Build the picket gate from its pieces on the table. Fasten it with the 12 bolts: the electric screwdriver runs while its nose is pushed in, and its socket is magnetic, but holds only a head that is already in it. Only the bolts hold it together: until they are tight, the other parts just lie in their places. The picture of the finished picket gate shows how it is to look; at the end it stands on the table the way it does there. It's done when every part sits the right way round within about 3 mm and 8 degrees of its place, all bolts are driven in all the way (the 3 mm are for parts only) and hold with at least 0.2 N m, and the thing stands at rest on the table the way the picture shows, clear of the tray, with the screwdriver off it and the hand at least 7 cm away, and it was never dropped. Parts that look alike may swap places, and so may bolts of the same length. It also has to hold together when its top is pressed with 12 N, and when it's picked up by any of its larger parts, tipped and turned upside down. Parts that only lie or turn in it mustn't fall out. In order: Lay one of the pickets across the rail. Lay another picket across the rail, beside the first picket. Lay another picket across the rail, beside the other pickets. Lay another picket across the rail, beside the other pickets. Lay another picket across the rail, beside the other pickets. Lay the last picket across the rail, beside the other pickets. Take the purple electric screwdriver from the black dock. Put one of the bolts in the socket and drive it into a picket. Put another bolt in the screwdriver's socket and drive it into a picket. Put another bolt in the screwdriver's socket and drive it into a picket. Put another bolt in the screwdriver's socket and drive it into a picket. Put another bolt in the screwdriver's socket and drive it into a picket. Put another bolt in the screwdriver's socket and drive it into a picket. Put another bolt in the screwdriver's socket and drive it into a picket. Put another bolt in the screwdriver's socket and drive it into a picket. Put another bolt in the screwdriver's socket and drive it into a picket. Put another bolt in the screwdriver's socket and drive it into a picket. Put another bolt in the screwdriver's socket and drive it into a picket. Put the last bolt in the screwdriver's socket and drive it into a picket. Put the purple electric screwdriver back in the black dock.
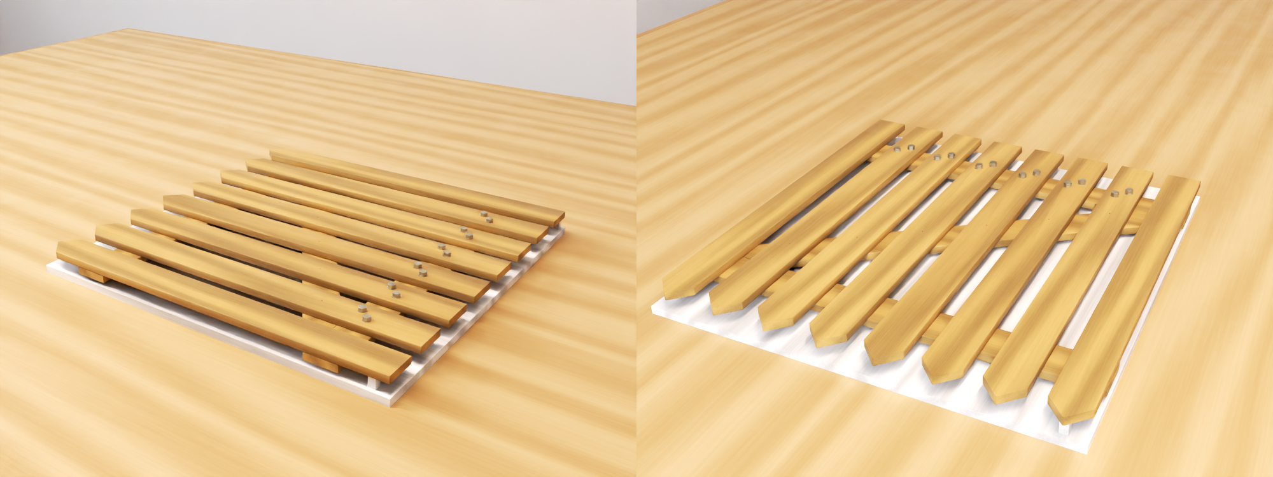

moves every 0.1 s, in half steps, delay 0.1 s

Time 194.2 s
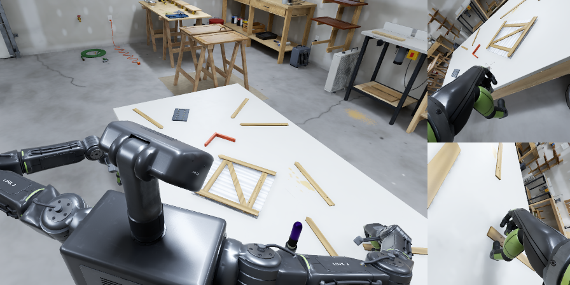C536 R660734410525597498504500600023t517521606i517573608m507544574r490540566l479539560e605654335 L431694448500600499422500437024t516480607i516426607m506457574r490460566l479461559e350636389

R498508499
R498508499
R498508499
R498508499
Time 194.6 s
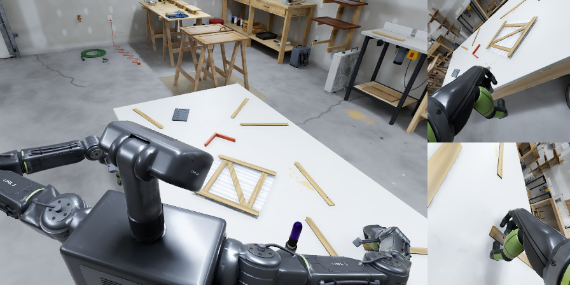C536 R660736410525597498505500600023t517521606i517573608m507544574r490540566l479539560e604656336 L431694448500600499422500437024t516480607i516426607m506457574r490460566l479461559e350636389

R498508499
R500508497
R500508497
R498496499
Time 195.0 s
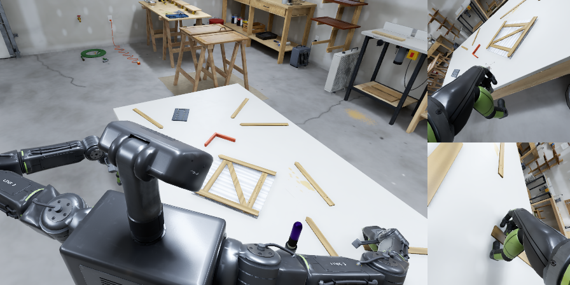C536 R660738410525597499505500600023t517521606i517573607m507544574r490540566l479539560e604657337 L430694448500600499422500437024t516480607i516426607m506457574r490460566l479461559e350636389

Ri499501501
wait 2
R500498497
hold
Rt500501500i500499500
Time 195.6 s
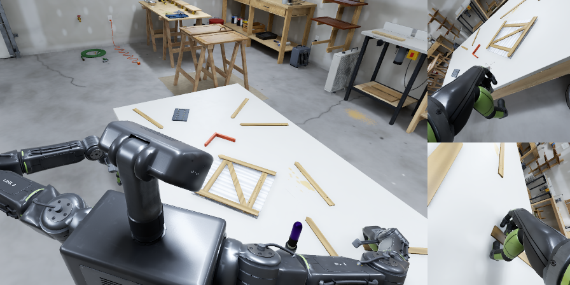C536 R660737410525597499505500600023t517521606i516574608m507544574r490540566l479539560e604657337 L430694448500600499422500437024t516480607i516426607m506457574r490460566l479461559e350636389

Rt500502500i500498500
Rt500505499i500496499m500500498r500501498l500500498
Rt500506498i501494498m500500497r500500497l501500497
Rt501506498i501494498m500500497r500500497
Rt501505499i501495499m500500497r500500497l501501497
Rt500504500i500496500m500500497r500500497
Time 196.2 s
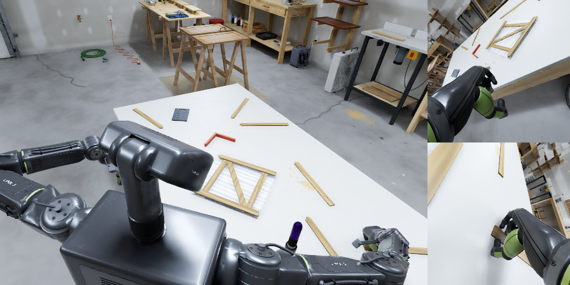C536 R660738410525597498505500600013t517527605i518567606m507544571r490540563l479539557e604657337 L431694448500600499422500437024t516480607i516426607m506457574r490460566l479461559e350636389

Rt500504500m500500497r500500497l500500498
R500498497t501505499i501496499m500500497r500500497l500500498
Rt501506498i501494498m500500497l500500498
Rm500500497r500501498l500501498
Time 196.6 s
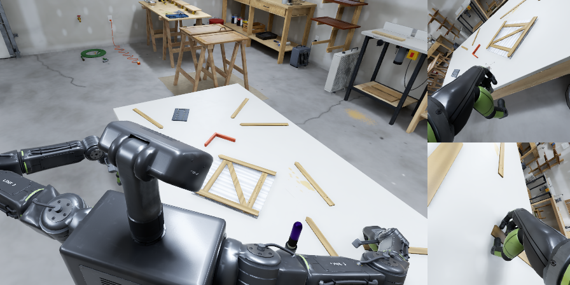C536 R660737410525597499505500600012t517529605i518567607m507544567r491540559l479540554e604657337 L430694448500600499422500437024t516480607i516426607m506457574r490460566l479461559e350636389

R498500499m500500497l500501498
Rr499501498
Rm500501498r499501499l500501499
hold
Rr500502499
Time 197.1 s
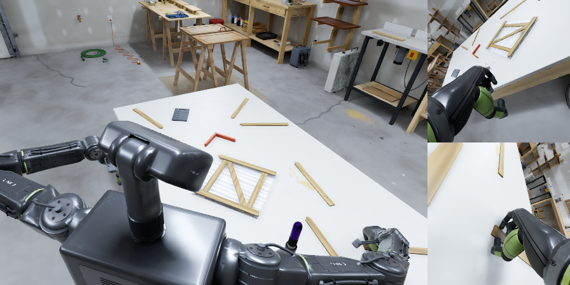C536 R660737410525597499505500600012t517529605i518567607m507545563r490541557l478541551e604657337 L430694448500600499422500437024t516480607i516426607m506457574r490460566l479461559e350636389

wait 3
R498498499
R498496499500502500500
R495494496500510500500
R489494494500518500500
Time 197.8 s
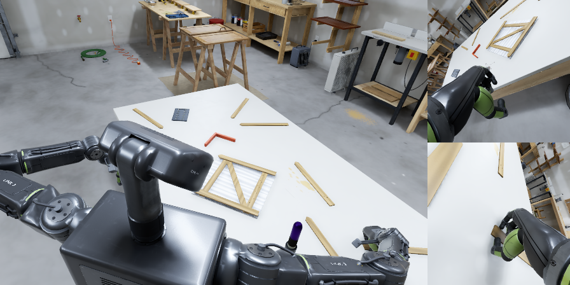C536 R660737410525597497508501600012t517529606i518566607m507545563r490543556l478542551e604656336 L431694448500600499422500437024t516480607i516426607m506457574r490460566l479461559e350636389

R486494491500524500500t500507498i501493498
R484496492500528500500
R484496492501530498500
R484496492500530500500
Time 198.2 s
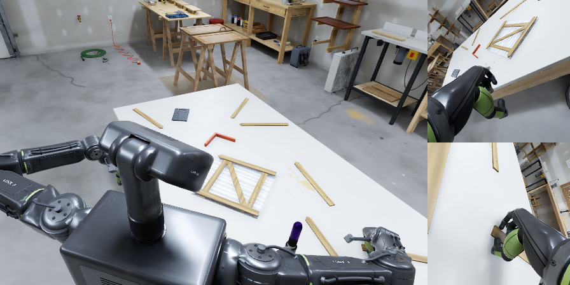C536 R657737408524597493524501597012t517528606i518566607m507545562r490543556l478542551e605651334 L430694448500600499422500437024t516480607i516426607m506457574r490460566l479461559e350636389

R485498493500530500500
R485498493500532500500
R485496493500532500500t501507497
R486496491500530500500
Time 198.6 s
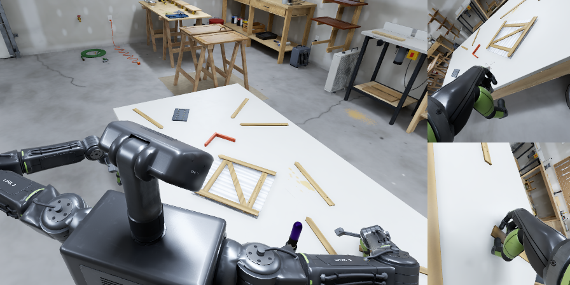C536 R654737406522597487547501588012t516528606i518566607m507545562r490543556l478542551e606647333 L430694448500600499422500437024t516480607i516426607m506457574r490460566l479461559e350636389

R486496491501528498500
R486496491501528498500
R486496491500528500500
R486498491500528500500
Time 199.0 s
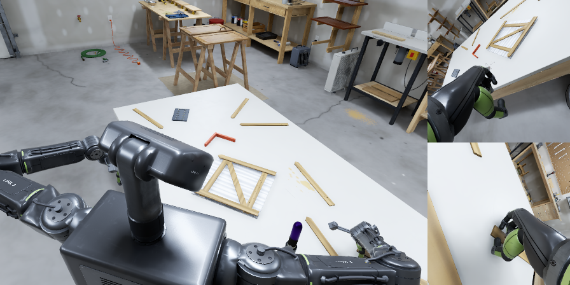C536 R651737404519597483565501576012t517528606i518566607m507545562r490543556l478542551e606648332 L430694448500600499422500437024t516480607i516426607m506457574r490460566l479461559e350636389

R488498493500524500500
R491498495500516500500
Rt500503499i500497499
R496498499500502500500t500499500i500501500
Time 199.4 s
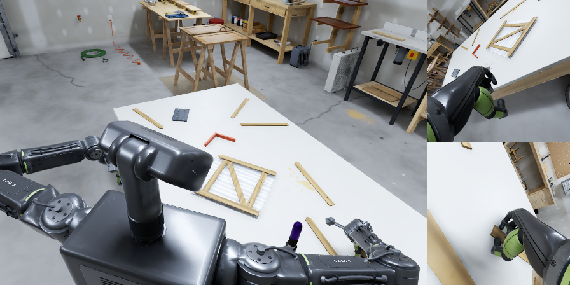C536 R649737403517597481574500568012t517528606i517566607m507545562r490543556l478542551e606648333 L430694448500600499422500437024t516480607i516426607m506457574r490460566l479461559e350636389

Rt500497500i500502500
Rt500495502i500505500
Rt499493500i499506500m500499503r500499502l500499502
Ri499505500m500498507r500497504l501498503
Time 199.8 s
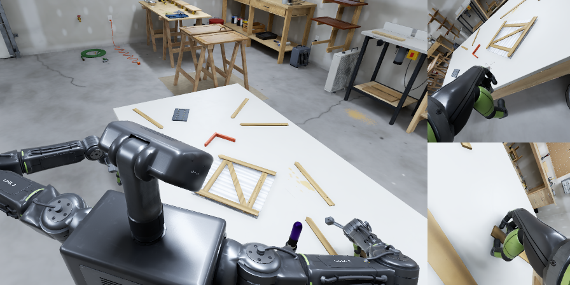C536 R649737403517597481574501567017t517525607i517569607m507545563r490543556l478542551e606648333 L430694448500600499422500437024t516480607i516426607m506457574r490460566l479461559e350636389

Rt500497499m500498508r500498506l501498505
Rm500500506r500499504l500499503
R498492499m500501505
R500486497r500500502l500500502
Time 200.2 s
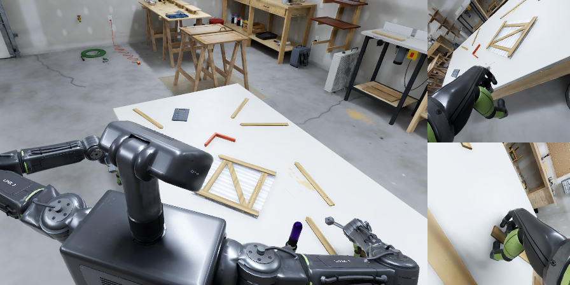C536 R649737403517597481574501568023t516521606i517573607m507543571r490540562l478539556e606648333 L430694448500600499422500437024t516480607i516426607m506457574r490460566l479461559e350636389

R509484489503500503500r500500502
R522484474508500506500r500500502
R536488457511500509500r500500502l500500502
R543494445514500514500r500500502
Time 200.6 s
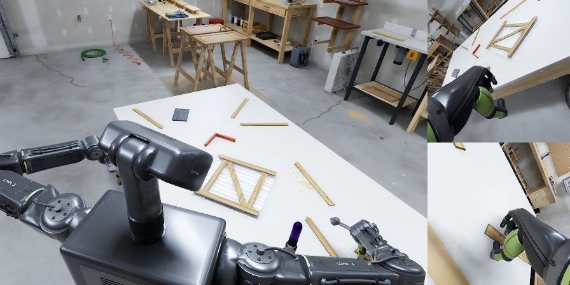C536 R652734400514598484574500568023t517521606i517573607m507544574r490540564l478539558e606647330 L430694448500600499422500437024t516480607i516426607m506457574r490460566l479461559e350636389

R549500440516500515500
R549500440517502514500
R543500447515502513500
R533498460512500510500
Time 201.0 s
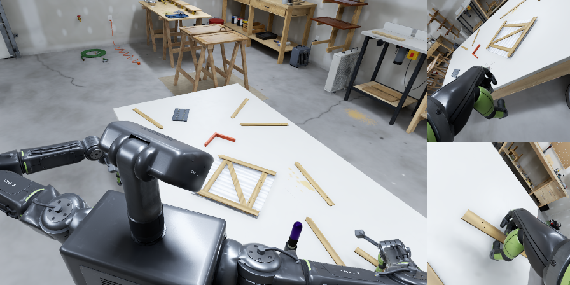C536 R663734387502600497574501567023t517521606i517573607m507544574r490540566l478539559e606645320 L431694448500600499422500437024t516480607i516426607m506457574r490460566l479461559e350636389

R520498475
R508496491503500503500
hold
hold
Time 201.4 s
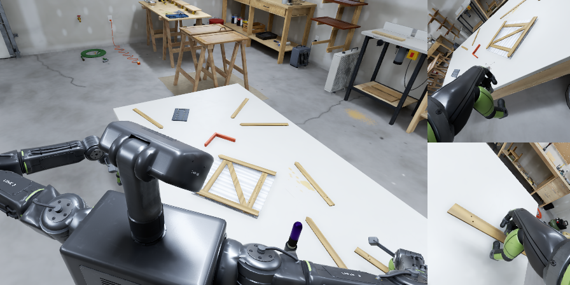C536 R666734384499600500574501567023t517521606i517573607m507544574r490540566l478539559e606646319 L431694448500600499422500437024t516480607i516426607m506457574r490460566l479461559e350636389

hold
hold
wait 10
R500498500
R502500501501496498500
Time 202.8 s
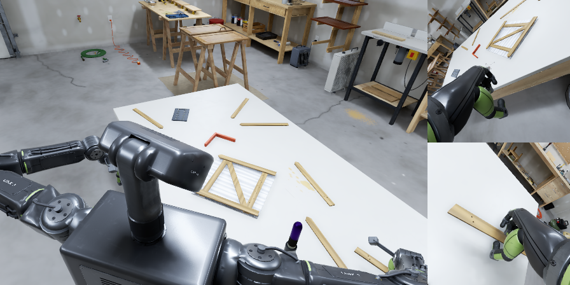C536 R666735385499600500574501567023t517521606i517573607m507544574r490540566l478539559e606646320 L431694448500600499422500437024t516480607i516426607m506457574r490460566l479461559e350636389

R503502503
R503504500500496500500
R503508500
R500510500500498500500
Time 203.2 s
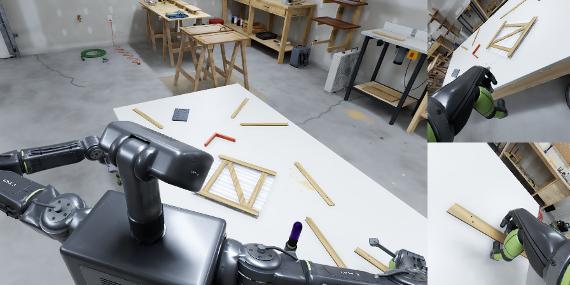C536 R667736385499600500572500569023t517521606i516573607m507544574r490540566l478539559e606646321 L431694448500600499422500437024t516480607i516426607m506457574r490460566l479461559e350636389

R499508502
R497508500
R498508499
R497508497
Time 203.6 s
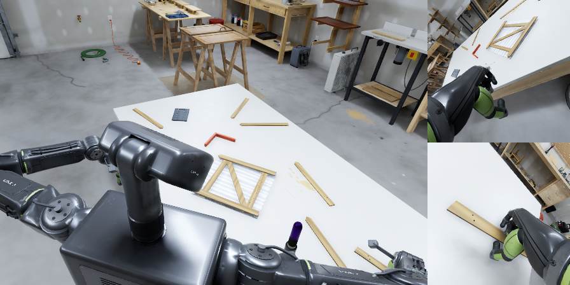C536 R667738385499600501572500570023t517520606i517573607m507544574r490540566l478539559e606648322 L430694448500600499422500437024t516480607i516426607m506457574r490460566l479461559e350636389

R498496499
hold
Ri500500501
hold
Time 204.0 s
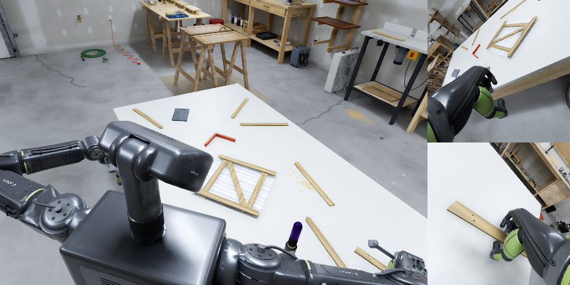C536 R667738385499600500572500570023t517520606i517573607m507544574r490540566l478539559e606648322 L431694448500600499422500437024t516480607i516426607m506457574r490460566l479461559e350636389

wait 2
Rt500501500
Rt500503499i500497499r500500499
Rt501506499i501495498m500500497r500500497l501500498
Rt500506499i501493498
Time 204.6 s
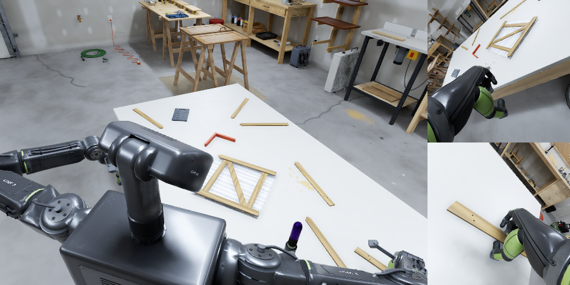C536 R667738385499600500572500570020t517522606i517572607m507544574r490540565l478539559e606648322 L431694448500600499422500437024t516480607i516426607m506457574r490460566l479461559e350636389

R498498499t501505499m500500497r500500497l501501497
R498500499t500504500i500497500m500500497r500500497
R497500500t500501500m500500497r500500497l500500498
R497502500t500503500i500497500m500500497r500500497l500500498
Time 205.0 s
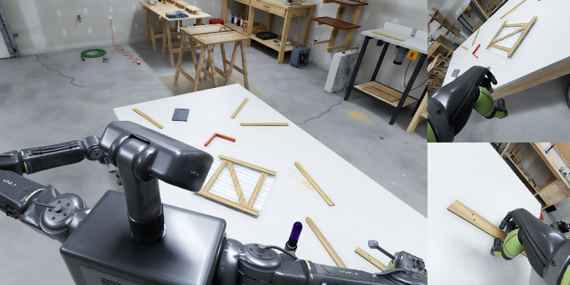C536 R667738385499600500572500570013t517527605i518566606m507544569r490540561l479540556e606648322 L430694448500600499422500437024t516480607i516426607m506457574r490460566l479461559e350636389

Rm500500497l500500498
Rt501505499i501495499m500500497r500501497l500501498
Rm500500497l500501498
R498504499t501505499i501494499m500500497l500501498
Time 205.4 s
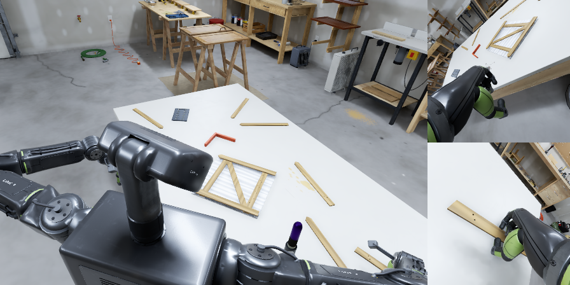C536 R667738385499600501572500570012t517528606i518566606m507544565r490541558l479541553e606648322 L430694447500600499422500437024t516480607i516426607m506457574r490460566l479461559e350636389

Rm500501498r499501499l500501498
hold
Rr500501499
Rr500501499
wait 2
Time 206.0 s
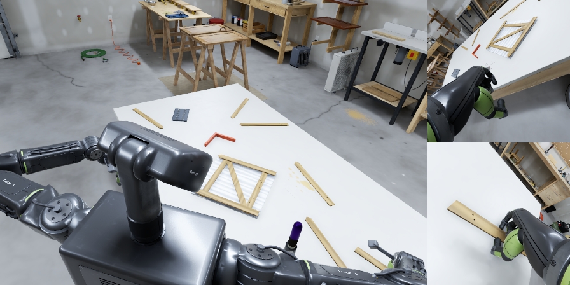C536 R667738385499600501572500570012t517528606i518566607m507545563r490543556l478542551e606648322 L430694447500600499422500437024t516480607i516426607m506457574r490460566l479461559e350636389

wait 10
R498502499
R498498499
R497488500
R497476500500498500500
R496468499498494499500
R490468500497486500500
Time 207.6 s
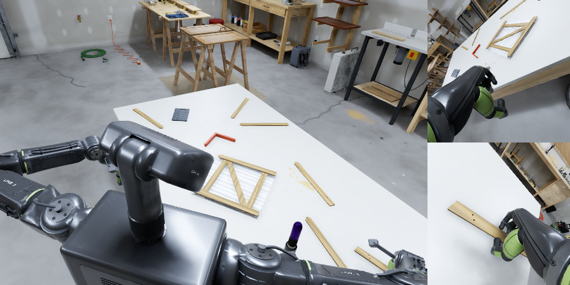C536 R667736385499600500571500570012t517528606i518566607m507545563r490543556l478542551e606647321 L431694448500600499422499437024t516480607i516426607m506457574r490460566l479461559e350636389

R483472502497476500500
R477476502496470502500
R475478503496466502500t500506498
R473478501497462503500
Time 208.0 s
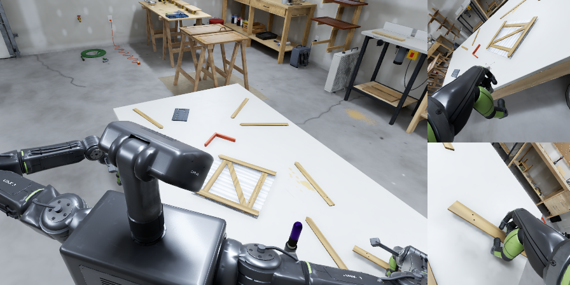C536 R664730385499600498560502580012t517528606i518566607m507545563r490543556l478542551e606645317 L431694448500600499422500437024t516480607i516426607m506457574r490460566l479461559e350636389

R472478500497462503500
R472478500499464504500i501495497
R472478500501464506500
R473478498505464507500
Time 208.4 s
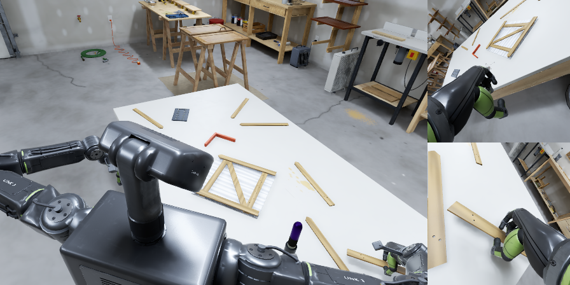C536 R658726386498600496535505593012t517528607i518565607m507545563r490543556l478542551e606644315 L431694448500600499422500437024t516480607i516426607m506457574r490460566l479461559e350636389

R473478498506462508500
R473476498508464509500
R470476499511466509500
R468478497514466509500
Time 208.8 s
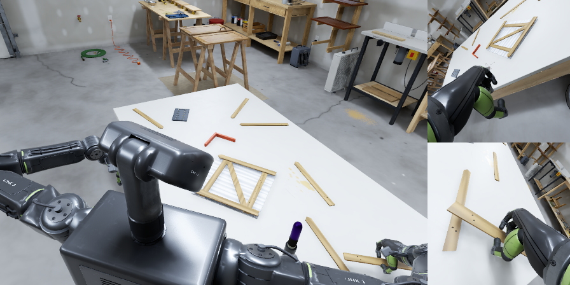C536 R652722386493600499509502600012t517528607i518565607m507545563r490543556l478542551e606644315 L431694448500600499422500437024t516480607i516426607m506457574r490460566l479461559e350636389

R470476496515466510500
R470476496516468508500
R468476495518470510500
R468478492519470508500
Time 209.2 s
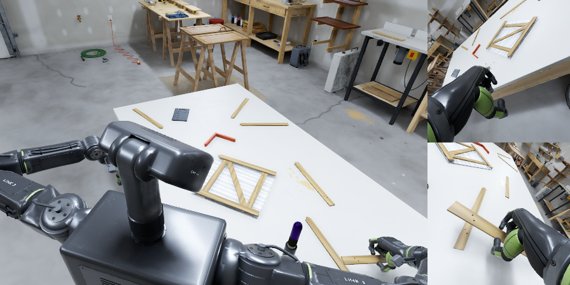C536 R645717385486599507484491598012t517528607i518565607m507545563r490543556l478542551e606644315 L431694448500600499422500437024t516480607i516426607m506457574r490460566l479461559e350636389

R467478493522470508500
R467476493522472508500
R465476492523472506500
R464476491523472503500
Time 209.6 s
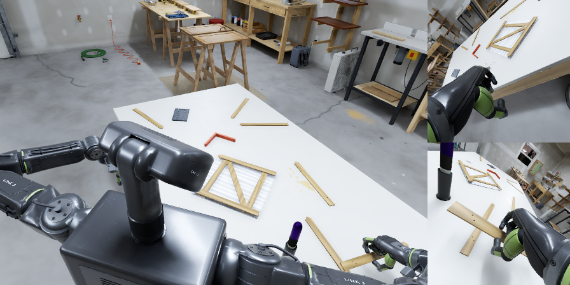C536 R637712384477595520462472588012t517528607i518565607m507545563r490543556l478542551e606645314 L431694448500600499422500437024t516480607i516426607m506457574r490460566l479461559e350636389

R464476491523472503500
R464474491523472503500
R462474490523472501500
R459472490523472498500
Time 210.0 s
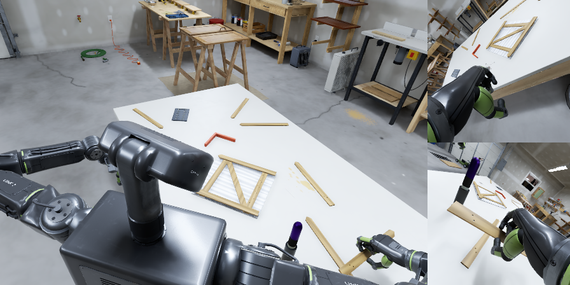C536 R630707383470590531446457572012t517528607i518565607m507545563r490543556l478542551e605647311 L431694447500600499422500437024t516480607i516426607m506457574r490460566l479461559e350636389

R458470489524470496500
R456470490522470495500
R456470490518472494500
R462474490515474494500
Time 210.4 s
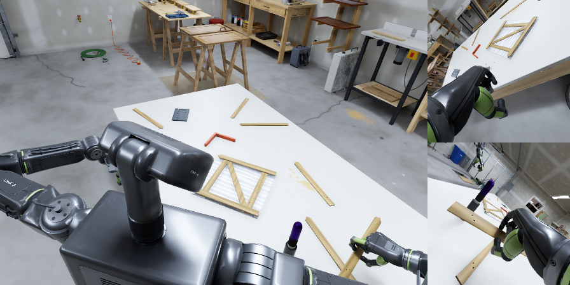C536 R622702381466586538432449554012t517528607i518565607m507545563r490543556l478542551e605646309 L431694447500600499422500437024t516480607i516426607m506457574r490460566l479461559e350636389

R466476491512478492500
R465476492511478493500e496500483 Le500500500
R464476494510476490500e490528474
R459476487509472489500
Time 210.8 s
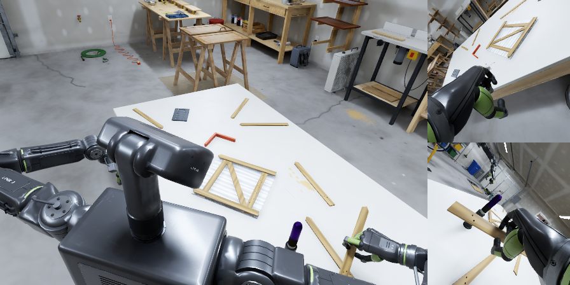C536 R614697379463584540421449534012t517528607i518565607m507545563r490543556l478542551e604646305 L430694448500600499422499437024t516480607i516426607m506457574r490460566l479461559e350636389

R460460488507472485500t501506497
R456466490506472484500
R454468490503468484500i500495498
R454468490501468483500
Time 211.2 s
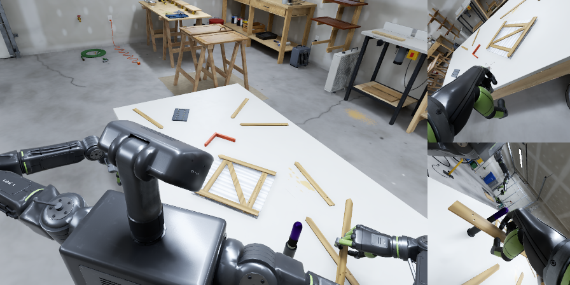C536 R606691377464586537411456516012t518528606i518566607m507545563r490543556l478542551e602649301 L430694447500600499422500437024t516480607i516426607m506457574r490460566l479461559e350636389

R454470490497468482500
R454470490496468483500
R455468492494468482500
R458470491493468484500
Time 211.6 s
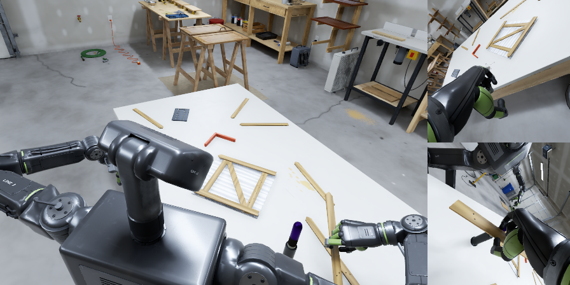C536 R595685374469591526405470492012t518528606i517566607m507545563r490543556l478542551e602648301 L430694447500600499422500437024t516480607i516426607m506457574r490460566l479461559e350636389

R459472490490468484500
R459474490490468484500
R458476491487468484500
R458478491486468486500
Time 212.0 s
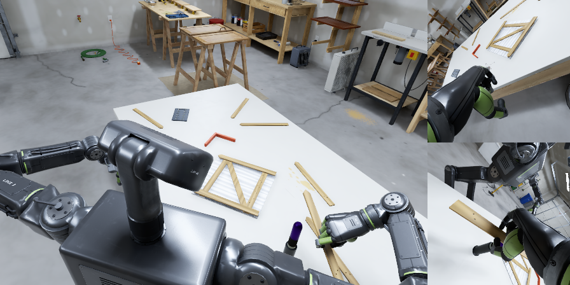C536 R587679371477596513406481471012t518528606i517566607m507545563r490543556l478542551e604641306 L430694448500600499422500437024t516480607i516426607m506457574r490460566l479461559e350636389

R459478493486468486500
R461480494487470487500
R462480492486472489500e504456537
R468484492488476490500t499506497i501495498 Le500498500
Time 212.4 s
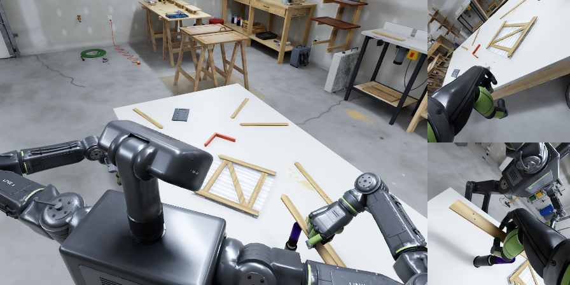C536 R580676369485599500413487453012t518528606i517566607m507545563r490543556l478542551e606632311 L430694448500600499422500437024t516480607i516426607m506457574r490460566l479461559e350636389

R477488494491482492500e500474526
R487492497495490496500 Le500494500
Rt500505498e501500506
hold
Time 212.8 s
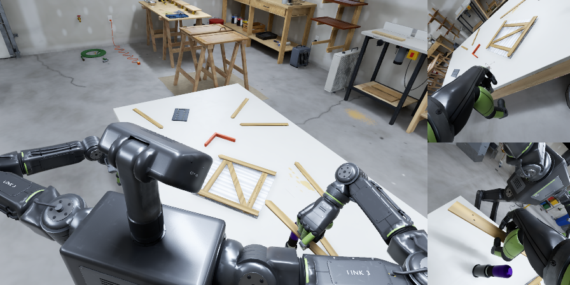C536 R575674368492599491419488442012t517528606i518566607m507545563r490543556l478542551e606626317 L430694447500600499422499437024t516480607i516426607m506457574r490460566l479461559e350637389

hold
hold
B501501501
B508506510
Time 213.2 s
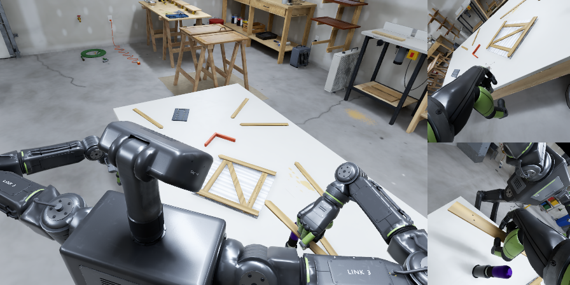C536 R575673368491599492419488442012t517528606i518566607m507545563r490543556l478542551e606626317 L430694448500600499422500437024t516480607i516426607m506457574r490460566l479461559e350636389

B519515524
B530525539
B539532550
B543535556
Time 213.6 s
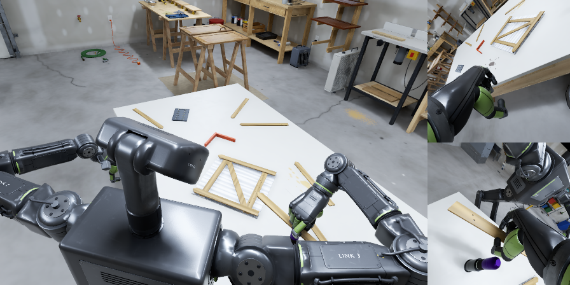C536 R567673386492599492424488436012t517528606i518566607m507545563r490543556l478542551e600625345 L416693454500600500428500431024t516480607i516426607m506457574r490460566l479461559e339636389

B542535556
B537531549
B529524538
B517514523
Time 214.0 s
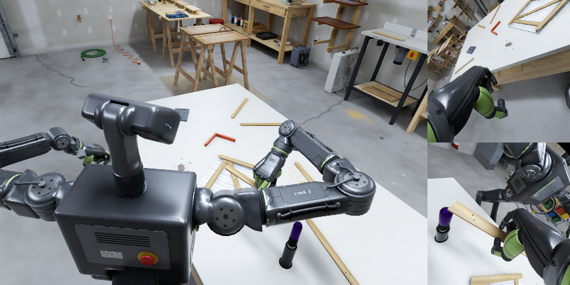C536 R549674420494599489434488426012t517528606i518566607m507545563r490543556l478542551e591626376 L390694465500600499438499422024t516480607i516426607m506457574r490460566l479461559e325636388

B508506511
B511505512
R505500497 B523510525
B537516540
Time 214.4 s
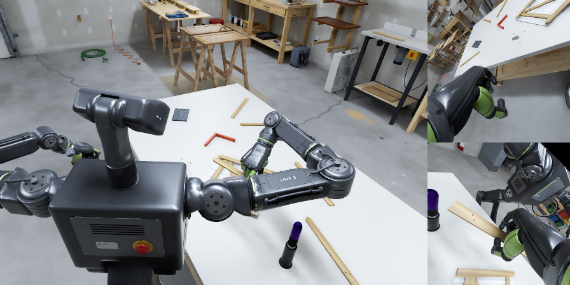C536 R542673428494599490438488422012t517528606i518566607m507545563r490543556l478542551e586627388 L381693465500600500442500418024t516480607i516426607m506457574r490460566l479461559e320637387

B547521550
B551524555
B549523554
B543520547
